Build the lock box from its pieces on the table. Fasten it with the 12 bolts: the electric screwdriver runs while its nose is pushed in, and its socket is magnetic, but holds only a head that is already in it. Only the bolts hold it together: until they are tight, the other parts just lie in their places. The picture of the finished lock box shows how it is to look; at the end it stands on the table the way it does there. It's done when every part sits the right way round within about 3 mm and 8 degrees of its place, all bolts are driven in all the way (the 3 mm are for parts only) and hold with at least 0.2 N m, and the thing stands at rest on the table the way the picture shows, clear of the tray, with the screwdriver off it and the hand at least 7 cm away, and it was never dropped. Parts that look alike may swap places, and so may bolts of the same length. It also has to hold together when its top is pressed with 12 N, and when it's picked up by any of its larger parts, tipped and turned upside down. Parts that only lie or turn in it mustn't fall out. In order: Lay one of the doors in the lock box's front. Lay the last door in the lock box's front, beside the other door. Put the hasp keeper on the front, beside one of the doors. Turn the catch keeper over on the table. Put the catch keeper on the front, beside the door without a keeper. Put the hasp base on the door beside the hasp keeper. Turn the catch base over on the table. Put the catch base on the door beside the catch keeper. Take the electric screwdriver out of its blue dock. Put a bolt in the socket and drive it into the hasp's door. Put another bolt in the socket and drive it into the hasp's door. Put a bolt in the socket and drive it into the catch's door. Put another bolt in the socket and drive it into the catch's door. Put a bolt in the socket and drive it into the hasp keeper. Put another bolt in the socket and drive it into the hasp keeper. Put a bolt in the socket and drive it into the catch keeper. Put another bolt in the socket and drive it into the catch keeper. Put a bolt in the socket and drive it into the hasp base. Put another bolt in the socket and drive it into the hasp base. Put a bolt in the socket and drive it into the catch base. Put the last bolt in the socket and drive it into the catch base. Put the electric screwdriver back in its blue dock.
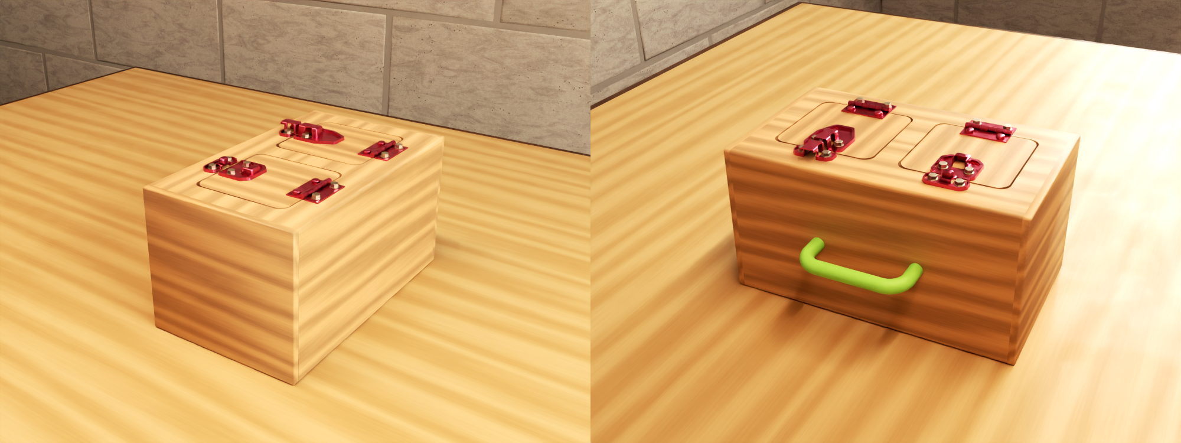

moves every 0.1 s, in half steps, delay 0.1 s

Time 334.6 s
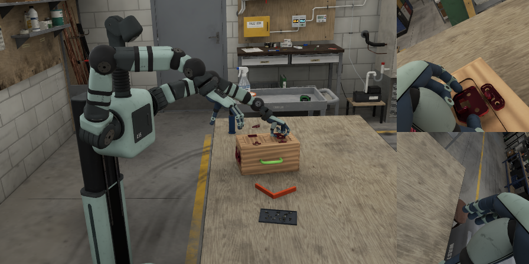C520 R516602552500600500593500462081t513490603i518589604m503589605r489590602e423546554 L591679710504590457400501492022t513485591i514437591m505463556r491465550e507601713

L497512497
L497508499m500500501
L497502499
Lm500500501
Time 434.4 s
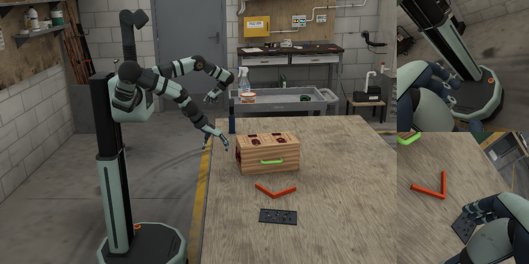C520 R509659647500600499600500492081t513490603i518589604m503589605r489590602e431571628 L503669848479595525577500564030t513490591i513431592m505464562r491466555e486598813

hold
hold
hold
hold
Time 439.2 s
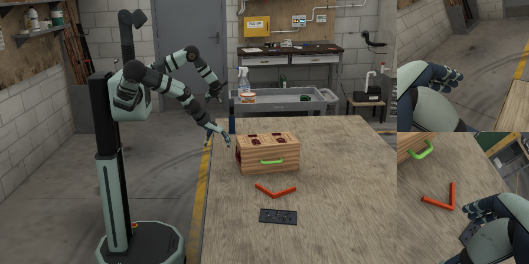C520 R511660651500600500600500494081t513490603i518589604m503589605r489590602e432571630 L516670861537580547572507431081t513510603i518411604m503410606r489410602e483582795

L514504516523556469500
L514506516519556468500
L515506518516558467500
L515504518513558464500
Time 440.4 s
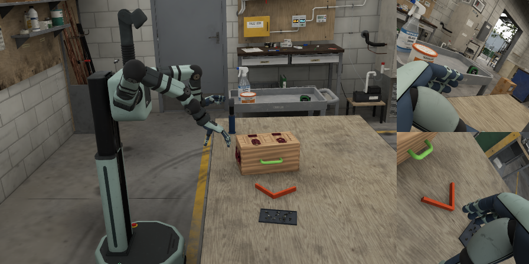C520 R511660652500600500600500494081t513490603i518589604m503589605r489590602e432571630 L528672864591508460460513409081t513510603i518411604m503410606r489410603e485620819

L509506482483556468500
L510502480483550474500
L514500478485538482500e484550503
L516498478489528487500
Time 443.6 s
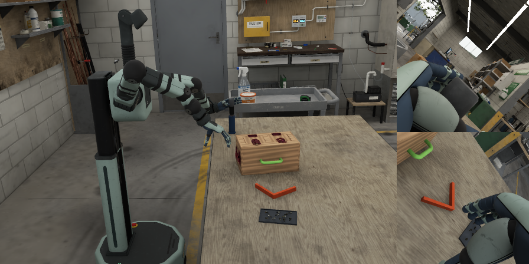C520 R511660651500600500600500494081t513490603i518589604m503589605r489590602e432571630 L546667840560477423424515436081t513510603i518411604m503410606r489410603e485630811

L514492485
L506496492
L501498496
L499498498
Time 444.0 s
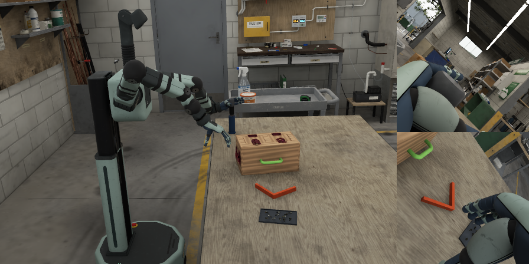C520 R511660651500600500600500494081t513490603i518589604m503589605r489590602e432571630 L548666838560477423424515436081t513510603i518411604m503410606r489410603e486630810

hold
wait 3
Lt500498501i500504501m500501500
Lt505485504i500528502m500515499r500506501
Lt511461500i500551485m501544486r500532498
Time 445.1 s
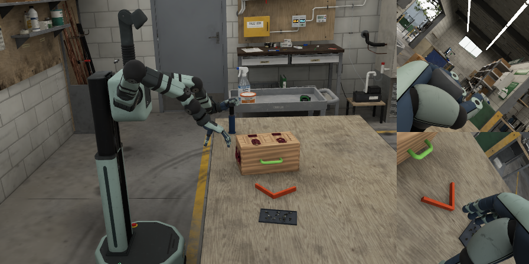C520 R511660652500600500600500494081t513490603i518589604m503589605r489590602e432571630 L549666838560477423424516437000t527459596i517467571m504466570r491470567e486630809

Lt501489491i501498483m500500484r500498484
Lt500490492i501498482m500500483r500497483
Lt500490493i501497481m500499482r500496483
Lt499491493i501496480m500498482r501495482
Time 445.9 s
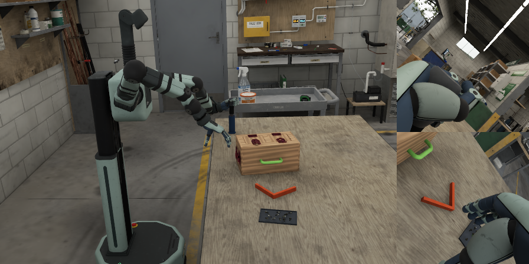C520 R511660652500600500600500494081t513490603i518589604m503589605r489590602e432571630 L549665838559475423424517437000t529451587i517467569m504467566r492472562e486629810

L496458499i501495477m500494478r500492480
L497444497t499488493r500492480
L497432497t499487493i501494477r500491479
L497422497m501494477r501491480
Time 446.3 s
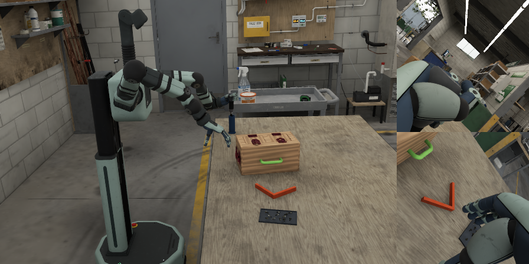C520 R511660652500600500600500494081t513490603i518589604m503589605r489590602e432571630 L549654837559475423424517437000t529450587i517468568m504468566r492472561e488620807

L496416499t498487492r501491479
L496412499t498486492i500494476r501491480
L496410501t498487493m500494478r501491478
L496414501m500494476r501491479e502458455
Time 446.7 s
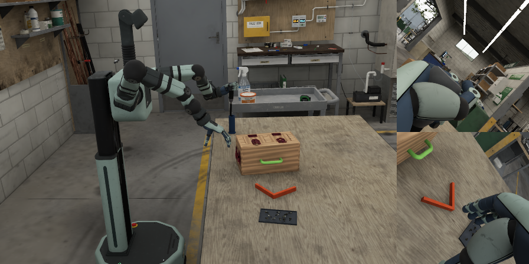C520 R511660652500600500600500494081t513490603i518589604m503589605r489590602e432571630 L549639837559475423424517437000t529450587i517468568m505469565r492473561e489610803

L497424499500498506500t498488493i501494475m500493477r501490478
L499442498m500493476
L500460500t497487493
L500472500
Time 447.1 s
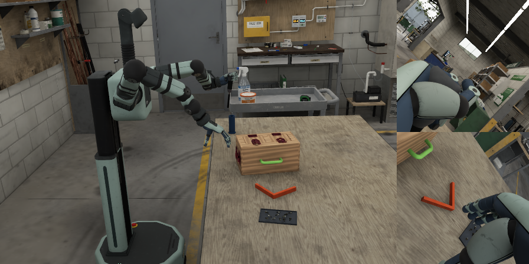C520 R511660651500600500600500494081t513490603i518589604m503589605r489590602e433571630 L549625837560477424425515436000t530449587i517468568m505470565r492475559e489602795

Li500493476r501489478
hold
Lt497487491
L498496501502500499500
Li499493476
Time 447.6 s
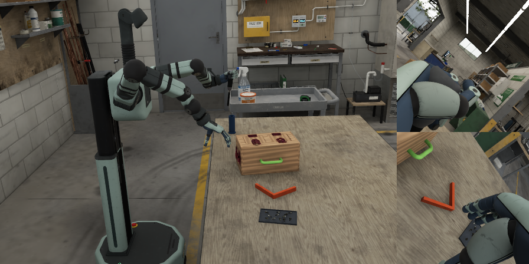C520 R511660652500600500600500494081t513490603i518589604m503589605r489590602e433571630 L549622837560477424425515436000t530449588i517468568m505470564r492475559e489601794

hold
B500499501
Lt496487492 B502493503
B506484507
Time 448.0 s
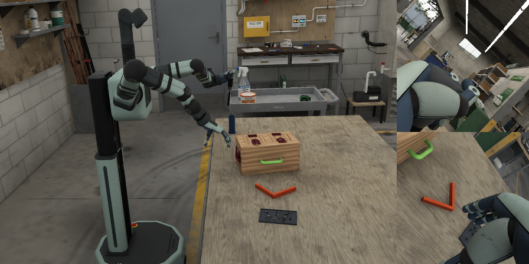C520 R511660652500600500600500494081t513490603i518589604m503589605r489590602e433571630 L549622837560477424425515436000t530448587i517468568m505470564r492475559e489601794

Lt496488492 B510474512
B513465517
B516456520
B519449524
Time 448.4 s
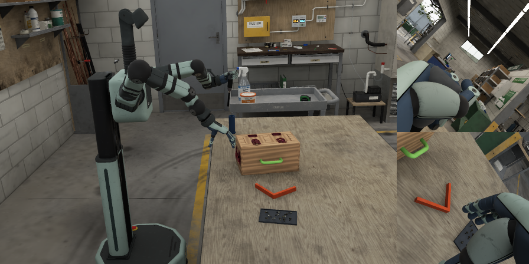C520 R519660644500600500600500499081t513490603i518589604m503589605r489590602e443571616 L549623832563477426427515433000t529448587i517468568m505470565r492475559e491601783

B521444526
B523440529
B524438530
L497498499t497489493 B526436531
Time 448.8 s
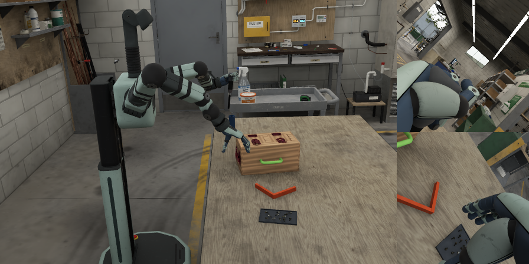C520 R532660631500600500600500505081t513490603i518589604m503589605r489590602e456571601 L549622820568477431432515428000t529448587i517468568m505470565r492475559e494601770

B525435530
Lt497489494 B524438529
Li500494476 B523440528
B521445526
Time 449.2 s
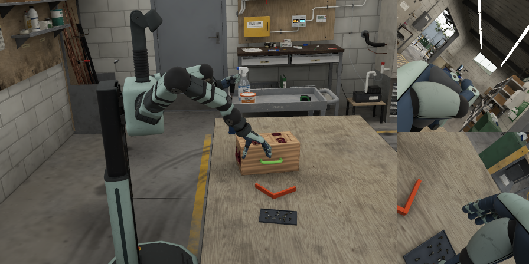C520 R551660616500600500599500514081t513490603i518589604m503589605r489590602e478571579 L552622805574477437439515422000t529448587i517468568m505470565r492475559e501601751

B519451523
B516457520
B513465516
B509474513
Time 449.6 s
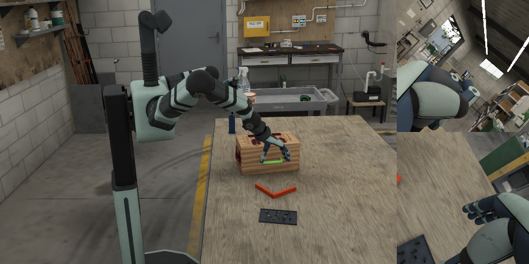C520 R568660604500600500598500522081t513490603i518589604m503589605r489590602e500571561 L554622793579477443445515418000t530449588i517468568m505470564r492475559e508601734

B506484508
hold
hold
hold
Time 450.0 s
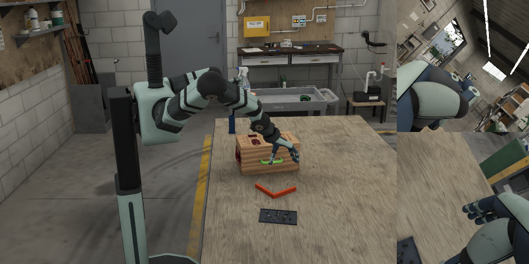C520 R573660602500600500597500524081t513490603i518589604m503589605r489590602e504571558 L555622790580477445447515417000t530449588i517468568m505470564r492475559e510601732

hold
hold
Lt497489494
hold
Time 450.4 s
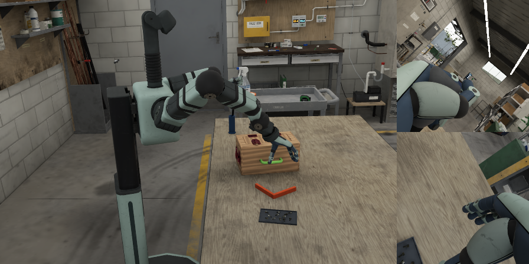C520 R572660602500600500597500524081t513490603i518589604m503589605r489590602e504571559 L555622791580477445447515417000t530449588i517468568m505470564r492475559e509601732

hold
Lt498489493
hold
hold
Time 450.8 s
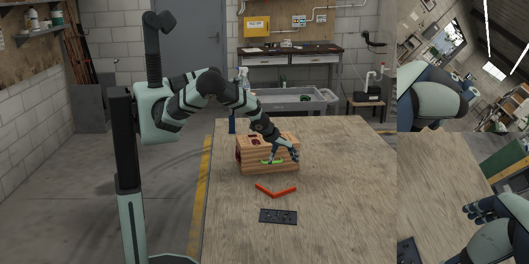C520 R572660602500600500597500524081t513490603i518589604m503589605r489590602e504571558 L555622791580477445447515417000t530449588i517468568m505470564r492475559e510601732

hold
R497506499 L497504499
R497518499e505520503 L497518499e500522500
R497536499e503540503 L497534499e500542500
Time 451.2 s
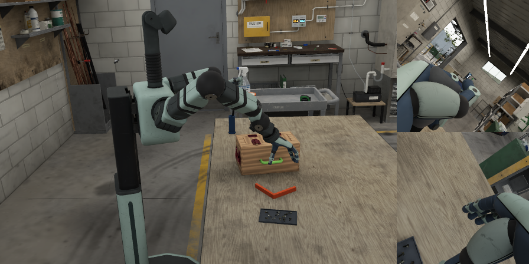C520 R572661602500600500597500524081t513490603i518589604m503589605r489590602e504572558 L555624791580477444447515417000t530449588i517468568m505470564r492475559e509602732

R497548499e501554504 L498548501e501556497
R498552501e501556504 L498550501t498489494e499560498
R498552501e501556504 L497552499e500558500
R496546499e500552506 L497544497e499550498
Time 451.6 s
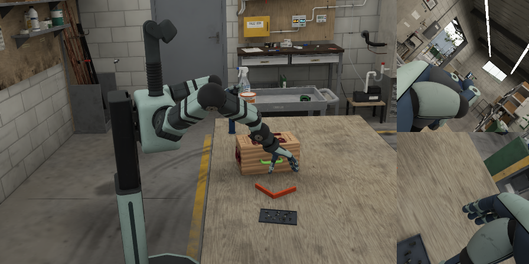C520 R572673602500600500597500524081t513490603i518589604m503589605r489590602e504584558 L555636791580477444447515417000t531449588i517468568m505470564r492475559e510614732

R497534499e498540507 L497534499t498489493e499540498
R497518499 L497516499
Lm499492477
Lr502489478
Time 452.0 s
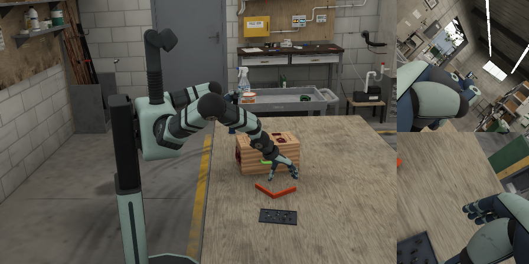C520 R572678602500600500597500524081t513490603i518589604m503589605r489590602e504589558 L555640791580477445447515417000t531449588i517468568m504470564r492475559e510619732

hold
hold
Lm500492477
hold
Lr501489478
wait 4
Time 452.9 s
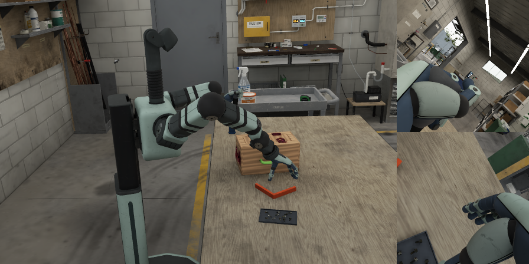C520 R572678602500600500597500524081t513490603i518589604m503589605r489590602e504589558 L555640791580477445447515417000t531449587i517468568m505471564r492475559e510619732

hold
hold
Lm500492477
hold
hold
hold
Lr500489478
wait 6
Lm501492477
hold
hold
hold
hold
Lm500492477r501489478
hold
hold
hold
hold
hold
Lm499492477
hold
hold
Li500493476
hold
hold
Lm500492477
hold
hold
hold
hold
hold
Ri499500500m500494500r500499500
Ri498500500m500472495r500483501
Ri496500500m501453477r501456489 Lm501492477
Ri496500500m502457464r502447464
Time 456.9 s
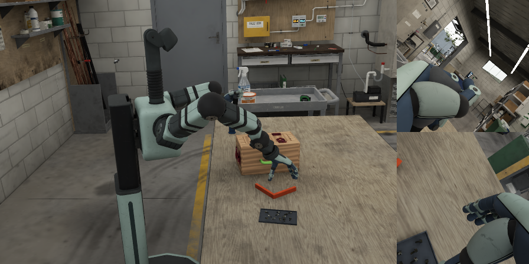C520 R572678602500600500597500524081t513490603i517589604m503580605r489586603e504589558 L555640791580477445447515417000t531449587i517468568m504471564r492475559e510619732

Rm502476467r502464455
Rr501486468
Rm500498493r501498488
Rm500499495r500500495
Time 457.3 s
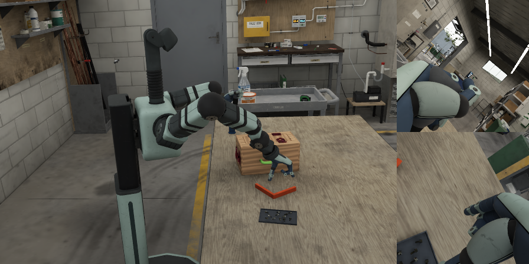C520 R572678602500600500597500524061t513489603i513588604m505537567r491533560e504589558 L555640791580477445447515417000t531449587i517468568m505471564r492475559e510619732

Rr500501496 Lm500492477
hold
Lr502488478
hold
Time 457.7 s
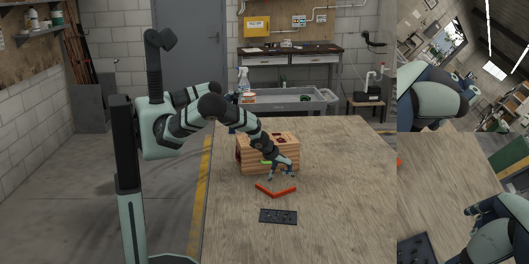C520 R572678602500600500597500524060t513489603i513588604m505536563r492534556e504589558 L555640791580477445447515417000t531449587i517468568m505471564r493475559e510619732

hold
hold
Lm499492477
hold
Lr501488478
hold
hold
Li499493476
hold
Lm500492477r500489478
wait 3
Li500493476
hold
Lt497489494
hold
hold
Lm501492477
hold
hold
R496502499502496499500t500503501i500496501
R493510498503490501500t500507501i500493500
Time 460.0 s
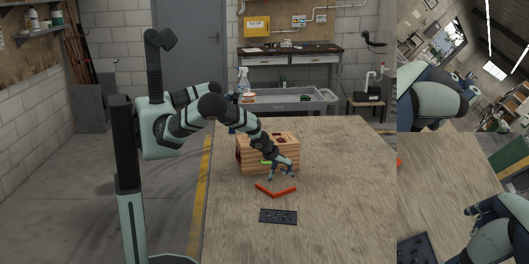C520 R572678602500600500597500525059t513490603i513586605m505536563r492534555e504589558 L555641791580477445447515417000t531449588i517468568m505471564r492475559e510619732

R492522496505482503500t500509499i500491495 L497496499
R490536495509470503500t500510494i500491490 Lm500492477
R485550492515460506500t500511489i500491487 Lt497489493
R481562494515450508500t500511488i500491491 Lr501488478
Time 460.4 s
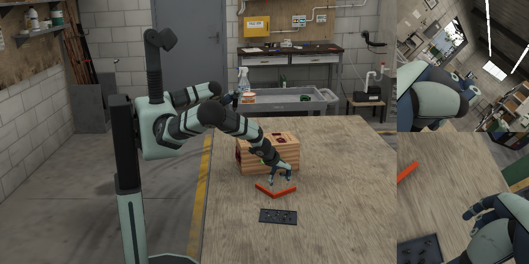C520 R571684602497600505591500540042t513501601i513574599m505536563r492534555e503594554 L555640791580477445447515417000t531449588i517468568m505471564r492475559e510619732

R481568494516444509500t500510491i500491495
R482572496515442512500t501510495i501490498
R482572498515444512500t501510498i501490499
R484568497513450513500t501511500i501490500
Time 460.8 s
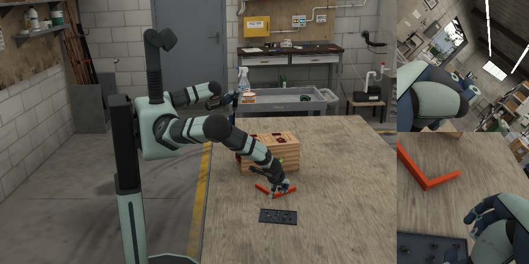C520 R566701601484598513564500577021t514516590i514561591m505536563r492534555e511607552 L555640791580477445447515417000t531449587i517468568m505471564r493475559e510619732

R484560497508458512500t501509500i501490500
R487550498505468509500i501495500 Lm499492477
R489534499504480505500t500504500i500495500 Li501493476
R491520499503490501500i500499500
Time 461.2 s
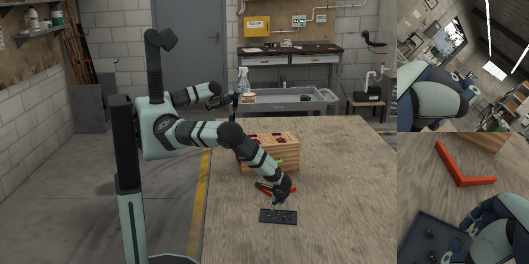C520 R564712601474596512544500590007t515525591i515552592m505536563r492534555e519615558 L555640791580477445447515417000t531449587i517468568m504471564r493475559e510619732

R496508499t499497499i500496499m500500498r500500499
R498502501500500500500t500498499i501495499m500500497r500500497
Rt500499499i501496499 Li500493476m500492477
Rm500500497
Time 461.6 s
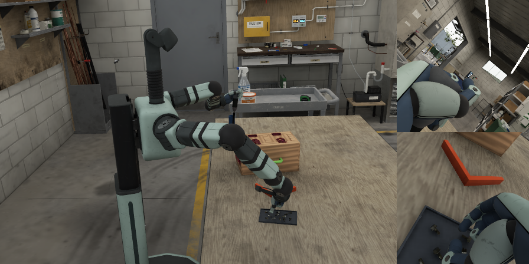C520 R563713601474596513542500591006t514524590i515548591m505536560r492534554e520616559 L555640791580477445447515417000t531449587i517468568m504471564r493476559e510619732

R497498499t500502500m500500497r500500498
Rr500500498
Rm500500498r500500498
Rt501501500m500501498r500501498
Lm501492477
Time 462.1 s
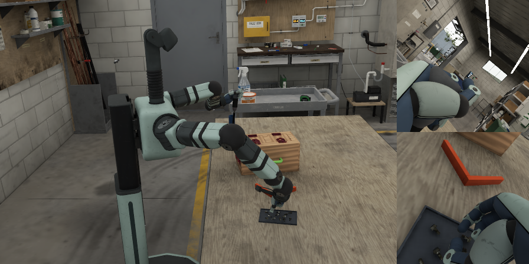C520 R563713601474596513542500591004t514526590i516547591m505536556r492534550e520616559 L555640791580477445447515417000t531449587i517468568m504471564r493476559e510619732

Rt500503501i499503501m500500505r500500505 Li499493476
Rm500500505r500499505
Rm500501504
Rm500500502r500500502
Rm500500502
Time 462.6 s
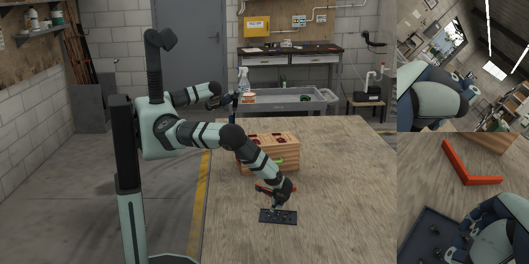C520 R563713601474596513542500591003t514529591i515550592m505537560r492534555e520616559 L555640791580477445447515417000t531449587i517468568m505471564r493475559e510619732

hold
hold
Lm500492477
Li500493476
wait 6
Lm499492477
hold
hold
hold
hold
Lm500492477
hold
hold
hold
Lm501492477
hold
Lt498489494
hold
Li501493476
hold
hold
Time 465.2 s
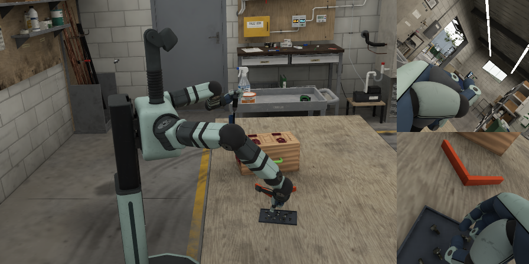C520 R563713601474596513542500591003t514529591i515551592m505537562r492534556e520616559 L555640791580477445447515417000t532449588i517468568m505471564r493475559e510619732

Lt497489493
Li500493476m500492477
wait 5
Li499493476m499492477
hold
hold
hold
hold
Lm500492477
hold
hold
Li500493476
hold
Lm501492477
hold
hold
hold
Lt496489494
hold
hold
Lr502488478
